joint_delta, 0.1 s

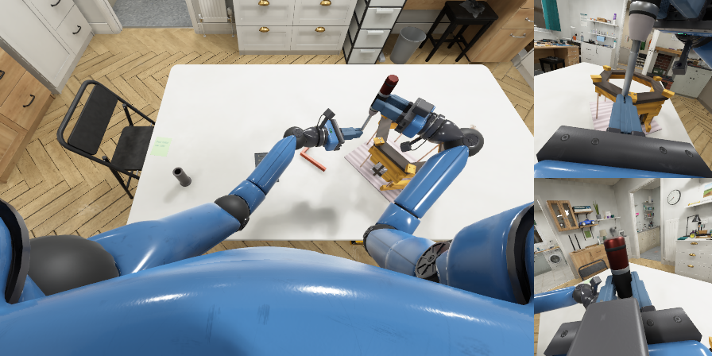R joints 40 16 104 90 -90 -59, 550 -321 377, 64 77 0, 77 -64 0, 29. L joints -35 29 62 80 -45 98, 552 -308 232, 18 -98 -11, -98 -18 0, 2. Torso joints 681. Base. Head 0 64. Camera 93 0 826, 44 0 -90, 0 -100 0

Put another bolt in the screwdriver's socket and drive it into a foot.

R500498501500500499471 L500500504505500499498 B500500500 E501500
